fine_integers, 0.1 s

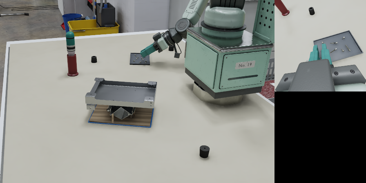R 180 -381 53, 73 -36 -58, -44 -90 1, 12. Camera 674 1009 591, -28 -85 -45, -95 31 2
18013,-38058,5287,25475,-5868,13202,1178

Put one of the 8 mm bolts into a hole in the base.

18283,-38173,4786,25474,-5870,13206,1178
